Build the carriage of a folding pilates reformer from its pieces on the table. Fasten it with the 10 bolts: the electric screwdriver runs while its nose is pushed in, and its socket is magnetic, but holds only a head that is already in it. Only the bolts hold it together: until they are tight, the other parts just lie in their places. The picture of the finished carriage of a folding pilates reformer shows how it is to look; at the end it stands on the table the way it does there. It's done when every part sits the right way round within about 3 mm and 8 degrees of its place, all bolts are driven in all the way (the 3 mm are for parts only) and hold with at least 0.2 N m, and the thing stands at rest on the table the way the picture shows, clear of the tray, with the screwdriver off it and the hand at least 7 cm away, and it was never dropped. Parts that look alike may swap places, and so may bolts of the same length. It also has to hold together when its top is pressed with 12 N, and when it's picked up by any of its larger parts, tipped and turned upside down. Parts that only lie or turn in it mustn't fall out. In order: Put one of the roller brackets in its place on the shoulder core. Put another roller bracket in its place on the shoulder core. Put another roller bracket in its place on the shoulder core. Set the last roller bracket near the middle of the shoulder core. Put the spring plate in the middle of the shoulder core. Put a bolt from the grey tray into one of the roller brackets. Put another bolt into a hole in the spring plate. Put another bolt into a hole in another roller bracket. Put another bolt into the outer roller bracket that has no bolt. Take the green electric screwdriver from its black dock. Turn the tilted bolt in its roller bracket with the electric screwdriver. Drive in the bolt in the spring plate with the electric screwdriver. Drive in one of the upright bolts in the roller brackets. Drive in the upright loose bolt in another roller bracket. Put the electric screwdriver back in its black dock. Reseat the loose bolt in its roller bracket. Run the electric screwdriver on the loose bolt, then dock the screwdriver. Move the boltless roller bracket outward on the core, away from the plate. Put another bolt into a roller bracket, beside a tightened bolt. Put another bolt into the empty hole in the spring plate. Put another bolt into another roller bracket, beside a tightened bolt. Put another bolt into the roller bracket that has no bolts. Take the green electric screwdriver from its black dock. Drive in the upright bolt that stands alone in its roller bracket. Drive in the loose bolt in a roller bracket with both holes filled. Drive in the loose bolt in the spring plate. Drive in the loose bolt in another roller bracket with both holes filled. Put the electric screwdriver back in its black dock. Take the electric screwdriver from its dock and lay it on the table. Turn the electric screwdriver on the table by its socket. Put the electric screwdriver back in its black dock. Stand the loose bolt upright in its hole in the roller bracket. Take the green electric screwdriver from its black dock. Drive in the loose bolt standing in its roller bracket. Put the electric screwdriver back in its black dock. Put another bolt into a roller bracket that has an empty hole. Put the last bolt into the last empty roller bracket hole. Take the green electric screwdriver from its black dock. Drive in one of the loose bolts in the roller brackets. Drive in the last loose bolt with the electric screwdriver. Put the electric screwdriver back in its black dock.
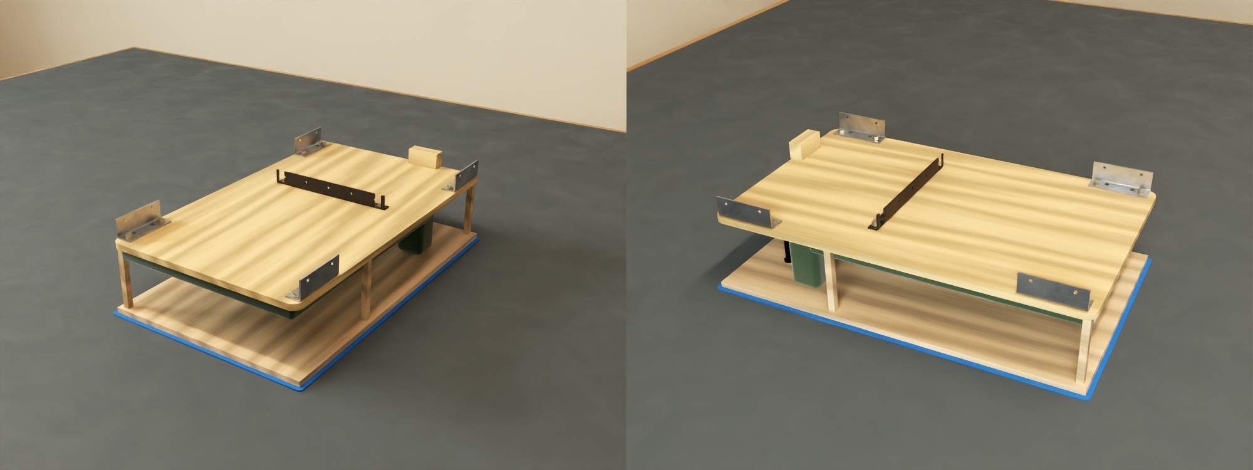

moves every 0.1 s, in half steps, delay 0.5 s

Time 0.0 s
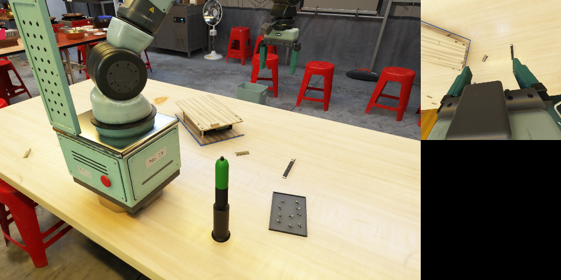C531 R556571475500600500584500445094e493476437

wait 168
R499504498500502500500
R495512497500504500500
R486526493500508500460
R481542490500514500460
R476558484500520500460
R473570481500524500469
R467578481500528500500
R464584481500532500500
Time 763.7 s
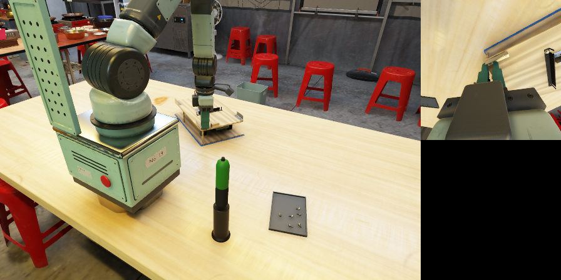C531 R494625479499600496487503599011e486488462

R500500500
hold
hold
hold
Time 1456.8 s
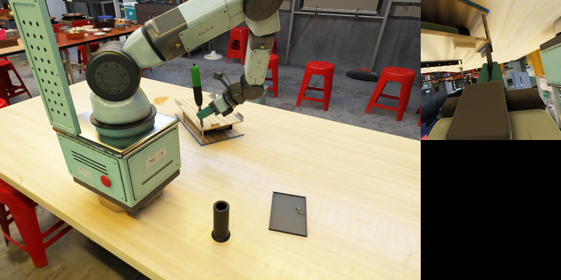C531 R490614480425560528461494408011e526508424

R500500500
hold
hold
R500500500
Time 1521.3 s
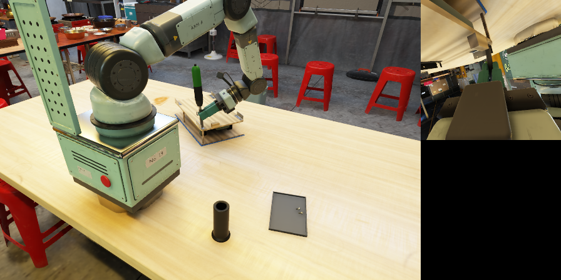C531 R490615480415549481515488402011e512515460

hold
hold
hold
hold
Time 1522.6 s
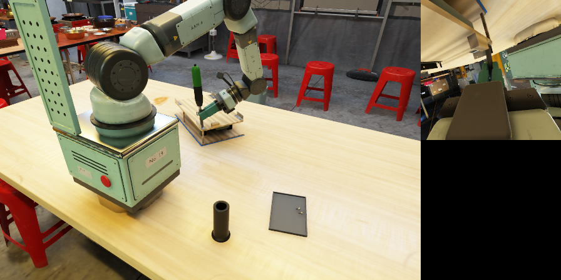C531 R490615480415549480515488402011e512516460

hold
hold
hold
hold
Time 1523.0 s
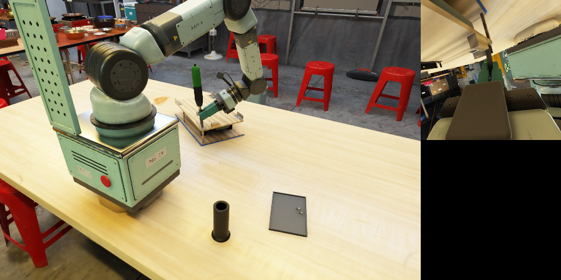C531 R490615480415549481515488402011e512515460

hold
hold
hold
hold
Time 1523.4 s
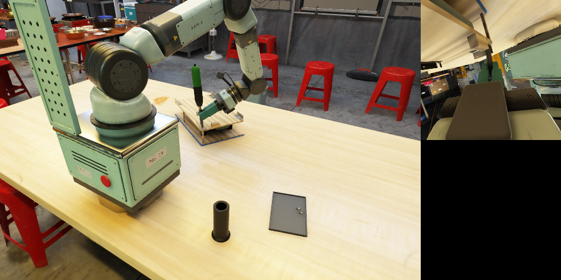C531 R490615480415549481515488402011e512515460

hold
hold
R502502499500498500500
R502500499500496500500
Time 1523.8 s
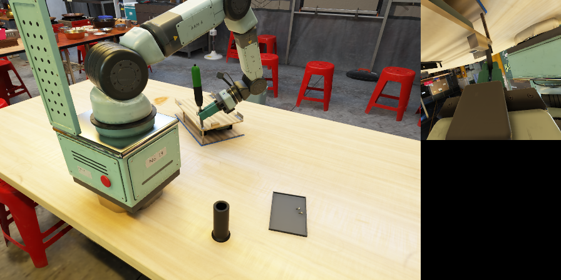C531 R490615480415549481515488402011e512516460

R502502499500494500500
R502502499500494500500
R500498500500500500500
hold
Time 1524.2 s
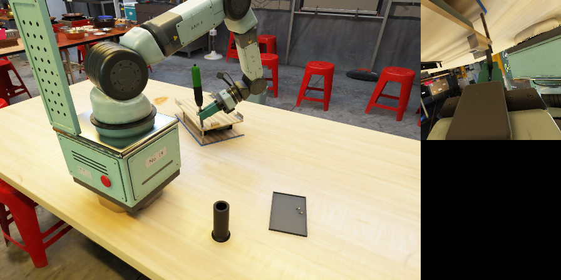C531 R490615480415549480516488402011e512516460

hold
hold
hold
hold
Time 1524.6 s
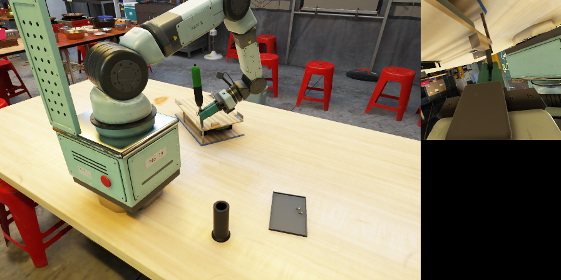C531 R490615480415549479518488402011e512516461

hold
hold
hold
hold
hold
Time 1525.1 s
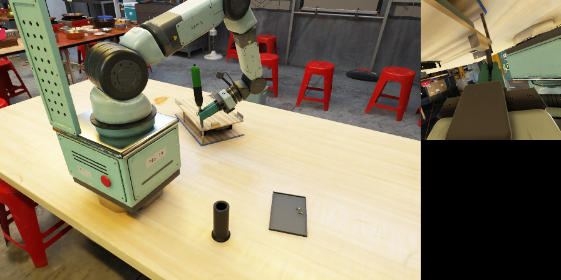C531 R490615480416549479517488402011e512515460

hold
hold
hold
hold
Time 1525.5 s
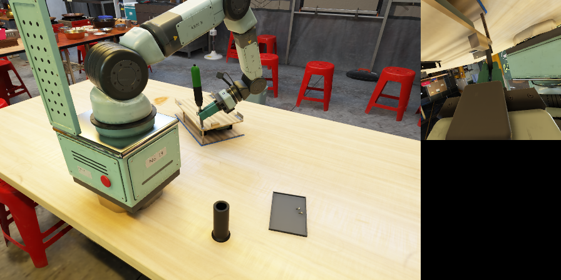C531 R490615480416549479517488402011e512515460

hold
hold
hold
hold
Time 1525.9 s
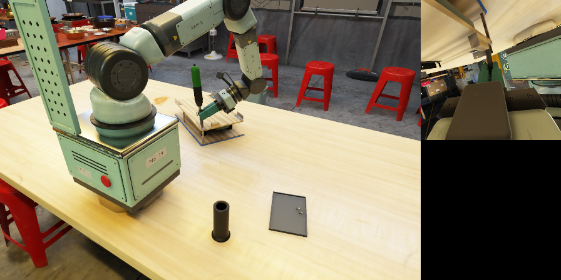C531 R490615480416549479517488402011e512515460

hold
hold
hold
hold
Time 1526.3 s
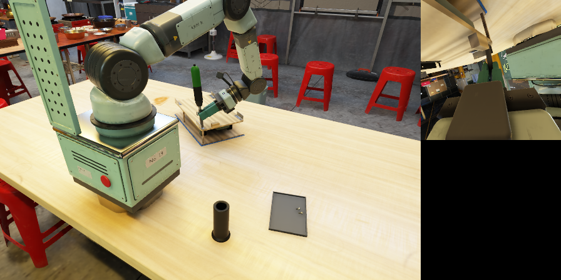C531 R490615480416550479517488402011e512515460

hold
hold
hold
hold
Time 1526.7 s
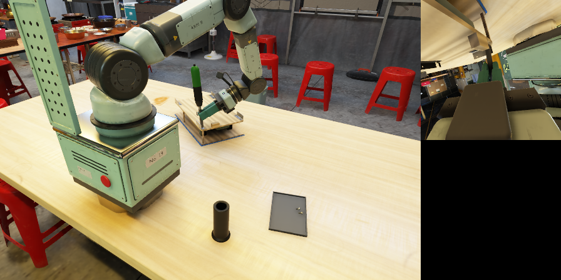C531 R490615480416549480517489402011e512515460

hold
hold
hold
hold
hold
